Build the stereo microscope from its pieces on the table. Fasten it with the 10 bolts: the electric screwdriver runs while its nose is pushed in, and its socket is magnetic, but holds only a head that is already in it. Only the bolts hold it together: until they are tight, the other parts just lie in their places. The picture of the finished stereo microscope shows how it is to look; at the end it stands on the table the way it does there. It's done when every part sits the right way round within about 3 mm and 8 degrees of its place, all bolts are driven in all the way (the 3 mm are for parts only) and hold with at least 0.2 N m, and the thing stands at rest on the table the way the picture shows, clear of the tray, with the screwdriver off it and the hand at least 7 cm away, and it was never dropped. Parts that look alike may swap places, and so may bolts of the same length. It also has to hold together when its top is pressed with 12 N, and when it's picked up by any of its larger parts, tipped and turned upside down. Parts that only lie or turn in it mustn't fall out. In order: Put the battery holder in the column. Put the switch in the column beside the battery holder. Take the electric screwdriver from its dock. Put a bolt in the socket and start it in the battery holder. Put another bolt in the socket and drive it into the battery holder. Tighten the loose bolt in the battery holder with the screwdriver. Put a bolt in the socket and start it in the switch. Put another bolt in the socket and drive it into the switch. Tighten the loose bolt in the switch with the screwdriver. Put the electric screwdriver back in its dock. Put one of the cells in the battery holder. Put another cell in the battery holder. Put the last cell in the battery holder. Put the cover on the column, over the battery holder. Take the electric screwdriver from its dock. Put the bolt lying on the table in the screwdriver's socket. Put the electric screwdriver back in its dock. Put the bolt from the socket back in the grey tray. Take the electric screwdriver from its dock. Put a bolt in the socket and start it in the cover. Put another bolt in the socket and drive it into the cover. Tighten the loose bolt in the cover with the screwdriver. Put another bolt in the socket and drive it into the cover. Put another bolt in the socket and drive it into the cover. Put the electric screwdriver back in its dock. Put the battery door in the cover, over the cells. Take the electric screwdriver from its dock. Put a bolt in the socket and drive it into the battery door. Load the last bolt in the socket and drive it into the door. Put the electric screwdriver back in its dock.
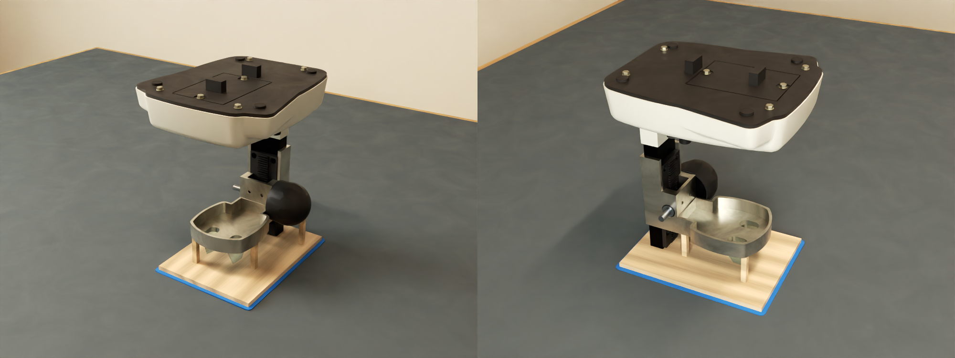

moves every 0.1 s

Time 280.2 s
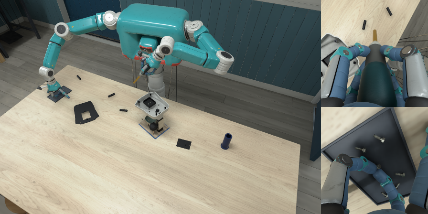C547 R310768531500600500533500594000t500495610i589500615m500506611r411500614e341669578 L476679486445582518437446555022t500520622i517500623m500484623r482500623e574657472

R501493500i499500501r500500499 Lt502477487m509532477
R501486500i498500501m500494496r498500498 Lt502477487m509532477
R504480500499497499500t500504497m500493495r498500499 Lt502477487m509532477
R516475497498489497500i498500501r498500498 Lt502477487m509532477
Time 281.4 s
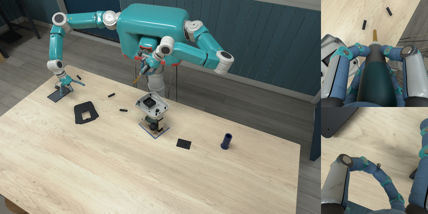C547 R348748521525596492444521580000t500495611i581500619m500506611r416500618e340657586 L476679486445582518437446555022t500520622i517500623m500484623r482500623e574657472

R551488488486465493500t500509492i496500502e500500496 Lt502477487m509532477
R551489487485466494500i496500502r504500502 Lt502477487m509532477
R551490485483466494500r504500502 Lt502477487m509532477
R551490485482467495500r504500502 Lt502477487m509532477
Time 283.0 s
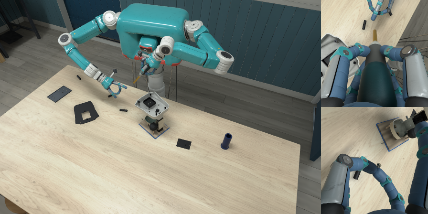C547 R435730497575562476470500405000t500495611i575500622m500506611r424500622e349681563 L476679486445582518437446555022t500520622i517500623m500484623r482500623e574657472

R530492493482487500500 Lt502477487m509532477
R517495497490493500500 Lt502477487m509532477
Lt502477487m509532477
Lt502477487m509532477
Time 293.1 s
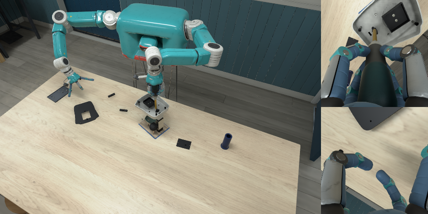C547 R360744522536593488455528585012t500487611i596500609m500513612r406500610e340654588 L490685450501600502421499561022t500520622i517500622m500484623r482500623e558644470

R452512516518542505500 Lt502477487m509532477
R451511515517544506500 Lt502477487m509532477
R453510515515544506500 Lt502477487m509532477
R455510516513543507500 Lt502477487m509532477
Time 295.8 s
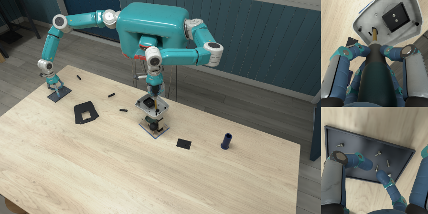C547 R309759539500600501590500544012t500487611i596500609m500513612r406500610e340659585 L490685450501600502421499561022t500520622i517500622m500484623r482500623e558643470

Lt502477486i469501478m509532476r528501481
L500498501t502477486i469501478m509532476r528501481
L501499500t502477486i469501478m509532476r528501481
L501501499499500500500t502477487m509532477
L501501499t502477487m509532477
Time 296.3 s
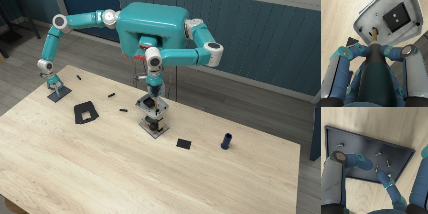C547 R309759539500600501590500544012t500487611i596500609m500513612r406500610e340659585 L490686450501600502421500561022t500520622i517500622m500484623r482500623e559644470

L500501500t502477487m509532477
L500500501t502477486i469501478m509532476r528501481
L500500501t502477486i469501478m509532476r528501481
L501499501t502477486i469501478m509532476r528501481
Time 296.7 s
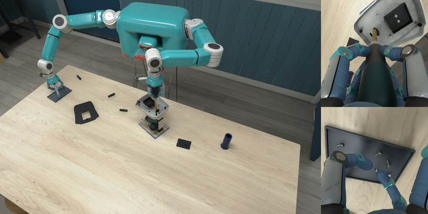C547 R309759539500600501590500544012t500487611i596500609m500513612r406500610e340659585 L490687450501600501421500561022t500520622i517500622m500484623r482500623e559644470

L501500501t502477487m509532477
Lt502477487m509532477
L500500501t502477486i469501478m509532476r528501481
L500500501t502477486i469501478m509532476r528501481
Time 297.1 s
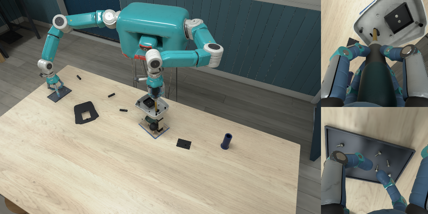C547 R309759539500600501590500544012t500487611i596500609m500513612r406500610e340659585 L490688450501600501421500561022t500520622i517500622m500484623r482500623e559645469

Lt502477486i469501478m509532476r528501481
L500498501t502477487m509532477r528501482
Lt502477487m509532477r528501482
Lt502477487m509532477r528501482
Lt502477486i469501478m509532476r528501481
Lt502477486i469501478m509532476r528501481
Lt502477487m509532477r528501482
Lt502477487m509532477r528501482
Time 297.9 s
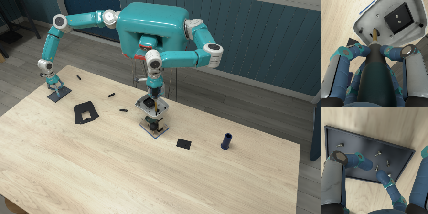C547 R309759539500600501590500544012t500487611i596500609m500513612r406500610e340659585 L490689450501600501421500561022t500520622i517500622m500484623r482500623e559645469

Lt502477487m509532477r528501482
Lt502477486i469501478m509532476
Lt502477486i469501478m509532476
Lt502477487m509532477r528501482
Lt502477487m509532477r528501482
L500500502t502477487m509532477r528501482
L500501502t502477486i469501478m509532476
L501503501t502477487i469501479m509532477r528501482
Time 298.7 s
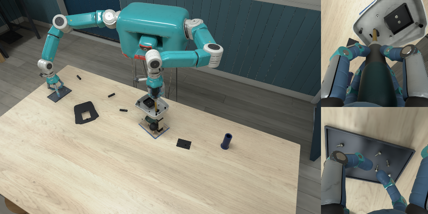C547 R309759539500600500590500544012t500487611i596500609m500513612r406500610e340659585 L490689450501600501421500561022t500520622i517500622m500484623r482500623e559645469

L501504501t502477487i469501479m509532477r528501482
Lt502477487i469501479m509532477r528501482
Lt502477487i469501479m509532477r528501482
Lt502477487i469501479m509532477r528501482
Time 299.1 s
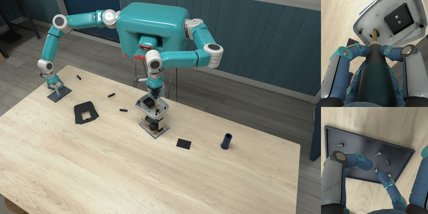C547 R309759539500600500590500544012t500487611i596500609m500513612r406500610e340659585 L490690450501600501421500561022t500520622i517500622m500484623r482500623e559645469

Lt502477487i469501479m509532477r528501482
Lt502477487i469501479m509532477r528501482
Lt502477487i469501479m509532477r528501482
Lt502477487i469501479m509532477r528501482
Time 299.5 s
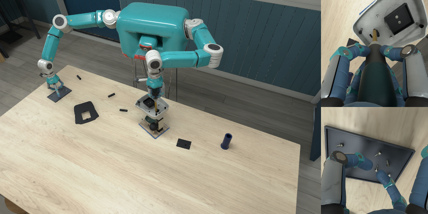C547 R309759539500600500590500544012t500487611i596500609m500513612r406500610e340659585 L490690450501600501421500561022t500520622i517500622m500484623r482500623e559645469

Lt502477487i469501479m509532477r528501482
Lt502477487i469501479m509532477r528501482
Lt502477487i469501479m509532477r528501482
Lt502477487i469501479m509532477r528501482
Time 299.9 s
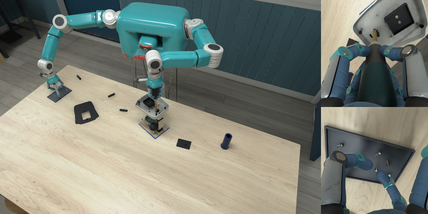C547 R309759539500600500590500544012t500487611i596500609m500513612r406500610e340659585 L490690450501600501421500561022t500520622i517500622m500484623r482500623e559645469

Lt502477487i469501479m509532477r528501482
Lt502477487i469501479m509532477r528501482
Lt502477487i469501479m509532477r528501482
Lt502477487i469501479m509532477r528501482
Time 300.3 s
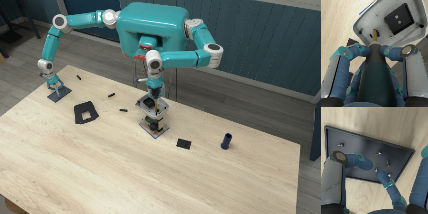C547 R309759539500600500590500544012t500487611i596500609m500513612r406500610e340659585 L490690450501600501421500561022t500520622i517500622m500484623r482500623e559645469

L501500501t502477487i469501479m509532477r528501482
L501497502t502477487i469501479m509532477r528501482
L501496502t502477487i469501479m509532476r528501482
Lt502477487i469501479m509532477r528501482
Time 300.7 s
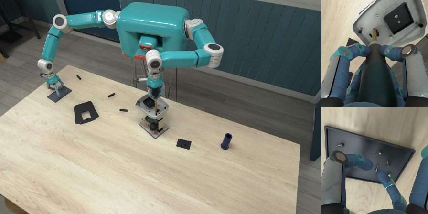C547 R309759539500600501590500544012t500487611i596500609m500513612r406500610e340659585 L490689450501600501421500561022t500520622i517500622m500484623r482500623e559645469

Lt502477487i469501479m509532477r528501482
Lt502477487i469501479m509532477r528501482
Lt502477487i469501479m509532477r528501482
Lt502477487i469501479m509532477r528501482
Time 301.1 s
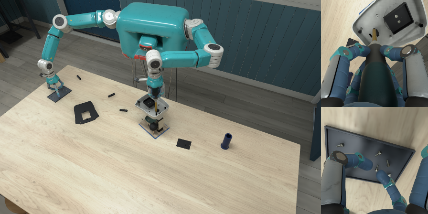C547 R309759539500600501590500544012t500487611i596500609m500513612r406500610e340659585 L490689450501600501421500561022t500520622i517500622m500484623r482500623e559645469

Lt502477487i469501479m509532477r528501482
Lt502477487i469501479m509532477r528501482
Lt502477487i469501479m509532477r528501482
Lt502477487i469501479m509532477r528501482
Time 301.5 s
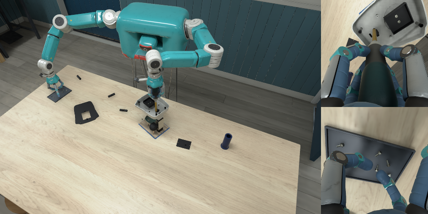C547 R309759539500600501590500544012t500487611i596500609m500513612r406500610e340659585 L490689450501600501421500561022t500520622i517500622m500484623r482500623e559645469

Lt502477487i469501479m509532477r528501482
Lt502477487i469501479m509532477r528501482
Lt502477487i469501479m509532477r528501482
Lt502477487i469501479m509532477r528501482
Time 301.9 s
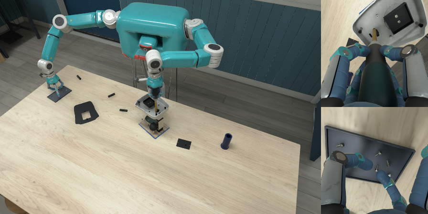C547 R309759539500600501590500544012t500487611i596500609m500513612r406500610e340659585 L490689450501600501421500561022t500520622i517500622m500484623r482500623e559645469

Lt502477487i469501479m509532477r528501482
Lt502477487i469501479m509532477r528501482
Lt502477487i469501479m509532477r528501482
Lt502477487i469501479m509532477r528501482
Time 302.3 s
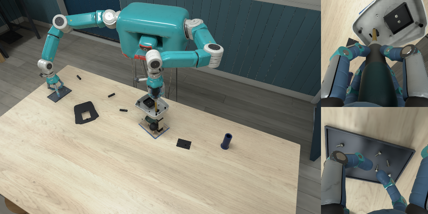C547 R309759539500600501590500544012t500487611i596500609m500513612r406500610e340659585 L490689450501600501421500561022t500520622i517500622m500484623r482500623e559645469

Lt502477487i469501479m509532477r528501482
Lt502477487i469501479m509532477r528501482
Lt502477487i469501479m509532477r528501482
Lt502477487i469501479m509532477r528501482
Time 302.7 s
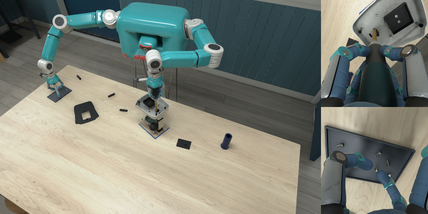C547 R309759539500600501590500544012t500487611i596500609m500513612r406500610e340659585 L490689450501600501421500561022t500520622i517500622m500484623r482500623e559645469

Lt502477487i469501479m509532477r528501482
Lt502477487i469501479m509532477r528501482
R500500501 L501497501t502477487i469501479m509532476r528501482
R500504502 L500493501t502477487i469501479m509532476r528501482
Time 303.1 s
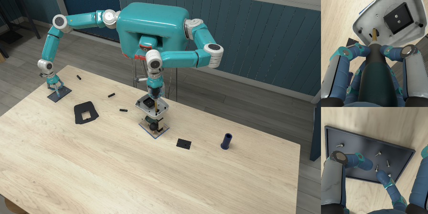C547 R309759539500600501590500544012t500487611i596500609m500513612r406500610e340659585 L490689450501600501421500561022t500520622i517500622m500484623r482500623e559645469

R500509502 L500487501t502477487i469501479m509532477r528501482
R499512502 L500476502t502477486i469501478m509532476r528501481
R499512503 L500471505500500502500t502477486i469501478m509532476
R499509502 L495473518502500507500t502477486i469501478m509532476
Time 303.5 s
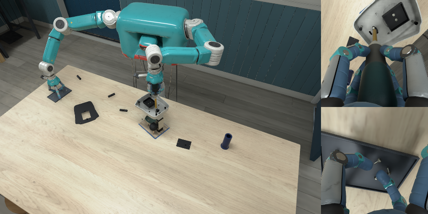C547 R309764540500600501590499544012t500487611i596500609m500513612r406500610e340663584 L490682451500600501421499561022t500520622i517500622m500484623r482500623e559641470

R500507502 L489480532505500513500t502477486m509532476
R501504501 L484489541507500519500t502477487i469501479m509532477r528501482
R501503500 L481495546507500522500t502477487i469501479m509532477r528501482
L482500548508499523500t502477486i469501478m509532476
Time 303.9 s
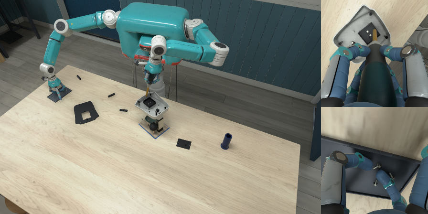C547 R309767540500600501590499544012t500487611i596500609m500513611r406500610e341665583 L483677467475596509424474560022t500520622i517500622m500484623r482500623e566645471

L483502547508500523500t502477486i469501478m509532476
L485503540507500520500t502477486i469501478m509532476
L488502531505500515500t502477486i469501478m509532476
L493500517503500509500t502477486i469501478m509532476
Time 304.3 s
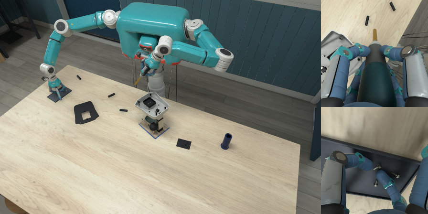C547 R309768540500600501590500544012t500487611i596500609m500513611r406500610e341665583 L476679484448584518435448556022t500520622i517500622m500484623r482500623e573654472

Lt502477487i469501478m509532476r528501482
Lt502477487i469501478m509532476r528501482
Lt502477487i469501478m509532476r528501482
Lt502477487i469501478m509532476r528501482
R500500501 Lt502477487i469501478m509532476r528501482
Rt500502500i501500499m500498500r498500498 Lt502477487i469501478m509532476r528501482
Rt500505500m500495500 Lt502477487i469501478m509532476r528501482
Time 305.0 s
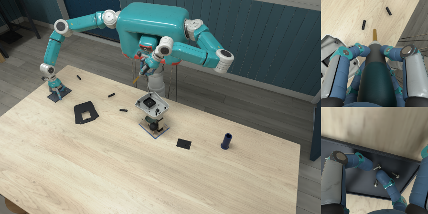C547 R309768540500600500590500544011t500488611i595500609m500512611r406500610e341665583 L475679485446582519437446555022t500520622i517500622m500484623r482500623e573655472

Lt502477487i469501478m509532476r528501482
R500500501t500504500m500496500 Lt502477487i469501478m509532476r528501482
Rt500504501m500496501 Lt502477487i469501478m509532476r528501482
Rt500504501m500496501 Lt502477487i469501478m509532476r528501482
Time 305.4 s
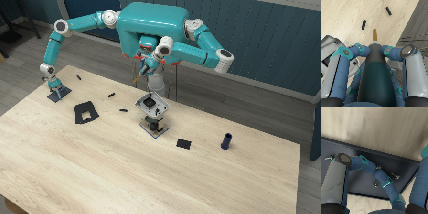C547 R309768540500600500590500544000t500494610i595500610m500507610r406500611e341665583 L475679485446582519437446556022t500520622i517500622m500484623r482500623e573655472

R501500501500499500500t500504501m500496501 Lt502477487i469501478m509532476r528501482
Rt500500499i501500499m500498498r498500498 Lt502477487i469501478m509532476r528501482
Rt500501497i498500502m500496496r501500500 Lt502477487i469501478m509532476r528501482
Ri496500503r502500502 Lt502477487i469501478m509532476r528501482
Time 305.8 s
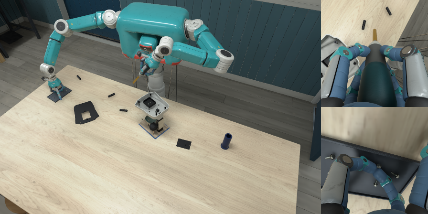C547 R309768540500600500590500544000t500494611i595500610m500506611r407500612e341665583 L475679485446582519437446556022t500520622i517500622m500484623r482500623e573655472

Ri496500503m500497498r502500502 Lt502477487i469501478m509532476r528501482
Rt500502499i496500503r501500501 Lt502477487i469501478m509532476r528501482
Ri495500503r502500501 Lt502477487i469501478m509532476r528501482
Rt500503499i495500503m500497498 Lt502477487m509532476r528501482
Rr501500500 Lt502477487m509532476r528501482
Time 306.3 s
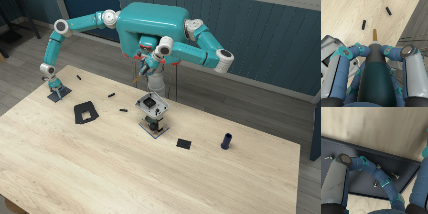C547 R309768540500600500590500544000t500494610i588500614m500506610r410500613e341665583 L475679485446582519437446556022t500520622i517500622m500484623r482500623e573655472

R499499501i498500502r502500502 Lt502477487m509532476r528501482
R499496501i499500501m500496497r503500502 Lt502477487m509532476r528501482
R500492501 Lt502477487m509532476r528501482
R501485501499499500500t500504498m500494496r499500499 Lt502477487m509532476r528501482
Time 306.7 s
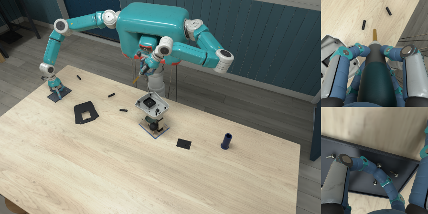C547 R309767540500600501590500545000t500495610i587500616m500506610r413500616e340664583 L475679485446582519437446556022t500520622i517500622m500484623r482500623e573655472

R506479500499495499500t500504497i499500501m500493495r497500498 Lt502477487m509532476r528501482
R518474495498484496500t500505496i498500501m500492494 Lt502477487m509532476r528501482
R530473490497473494500m500491494r497500498 Lt502477487m509532476r528501482
R540477485495464493500t500506496m500490493r499500499 Lt502477487m509532476r528501482
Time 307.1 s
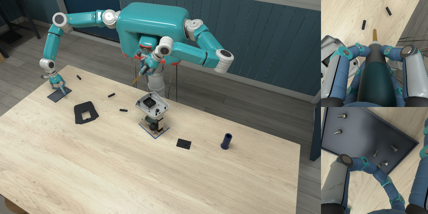C547 R318756537506600498573497569000t500495611i585500617m500506611r411500614e340657588 L475679485446582519437446556022t500520622i517500622m500484623r482500623e573655472

R546482484493459492500t500506495i497500502m500489492r501500501 Lt502477487m509532476r528501482
R549485483491456492500t500507494i496500502m500488491 Lt502477487m509532476r528501482
R550486483490456493500t500508494i495500503m500487490r503500502 Lt502477487m509532476r528501482
R551487483488456493500t500508493i496500502m500487489r502500502 Lt502477487m509532476r528501482
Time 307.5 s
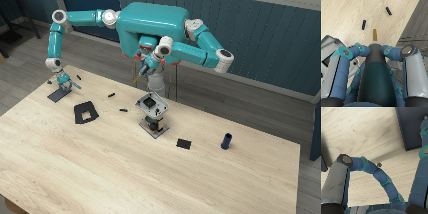C547 R337751530519598494523502597000t500495611i582500619m500506611r412500615e340654590 L475679485446582519437446556022t500520622i517500622m500484623r482500623e573655472

R551488482487456493500t500509492i496500502m500486488 Lt502477487m509532476r528501482
R550490483485457494500i496500502r502500501e500502494 Lt502477487m509532476r528501482
R551491484483458494500 Lt502477487m509532476r528501482
R549491486481459495500i497500501 Lt502477487m509532476r528501482
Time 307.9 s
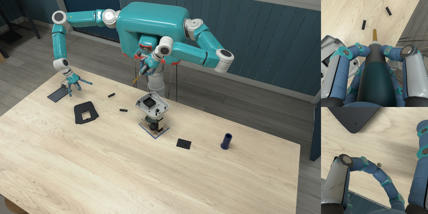C547 R362746521535593489455527585000t500495611i577500621m500506611r418500619e340655588 L475679485446582519437446555022t500520622i517500622m500484623r482500623e573655472

R549491487480459496500i498500501 Lt502477487m509532476r528501482
R549489486478459496500r497500498 Lt502477487m509532476r528501482
R549489486477460496500 Lt502477487m509532476r528501482
R550487485476461497500 Lt502477487m509532476r528501482
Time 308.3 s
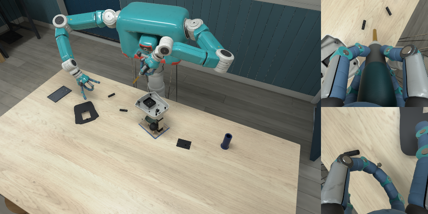C547 R381743516547587485422549540000t500495611i576500622m500506611r419500620e340660585 L475679485446582519437446556022t500520622i517500622m500484623r482500623e573655472

R550484483474462498500e502511485 Lt502477487m509532476r528501482
R549485484472463498500 Lt502477487m509532476r528501482
R548486485471464498500 Lt502477487m509532476r528501482
R547487485470465499500 Lt502477487m509532476r528501482
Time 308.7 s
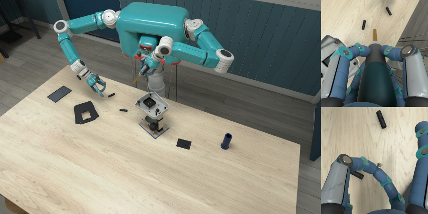C547 R405736508560577480422552464000t500495611i576500622m500506611r418500619e341666578 L475679485446582519437446556022t500520622i517500622m500484623r482500623e573655472

R546487484469466500500 Lt502477487m509532476r528501482
R549487485467467500500 Lt502477487m509532476r528501482
R550488486466469500500 Lt502477487m509532476r528501482
R550488484465470500500e513523476 Lt502477487m509532476r528501482
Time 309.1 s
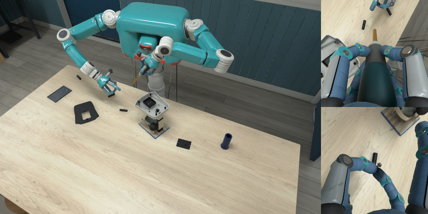C547 R424732502570568477449525418000t500495611i576500622m500506611r418500619e345676570 L475679485446582519437446556022t500520622i517500622m500484623r482500623e573655472

R548487483466473501500 Lt502477487m509533476r528501482
R539489486471479501500 Lt502477487m509533476r528501482
R529491490479485500500 Lt502477487m509533476r528501482
R515495496489492500500 Lt502477487m509533476r528501482
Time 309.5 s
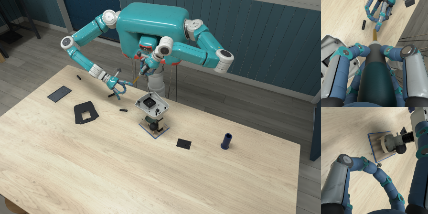C547 R442728496578558475479486403000t500495611i576500622m500506611r418500619e351684561 L475679485446582519437446556022t500520622i517500622m500484623r482500623e573655472

Lt502477487m509533476r528501482
Lt502477487m509533476r528501482
R499498501500500500500 Lt502477487m509533476r528501482
Lt502477487m509533476r528501482
Lt502477487m509533476r528501482
Lt502477487m509533476r528501482
Rt500511491m500483485 L500499501t502477487m509533476r528501482
